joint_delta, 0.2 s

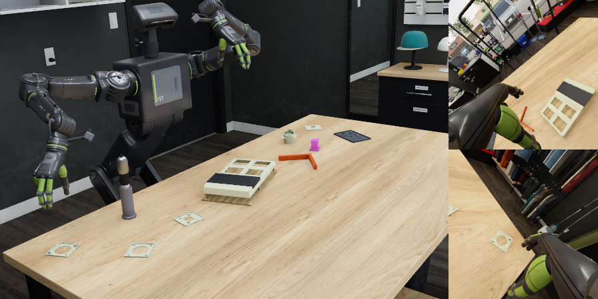R joints 50 107 -66 94 63 -56 70, 322 -702 121, 1 -1 -100, 41 -91 1, 85, tips 15 -3 124, 23 96 126, 6 96 125, -10 40 66, -21 39 59. L joints 109 9 -60 88 70 -115 70, 458 -11 416, 0 1 -100, -100 0 0, 96, tips 15 12 123, 23 -106 124, 6 -106 125, -10 -40 66, -21 -39 60. Torso joints 341. Base. Camera 1653 -1448 731, -62 71 -32, 76 64 -6

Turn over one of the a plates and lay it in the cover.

R501502503508496494505500t500500500i500500500m500500500r500500500l500500500 L498507502505501500499500t500500500i500500500m500500500r500500500l500501500 B495462500
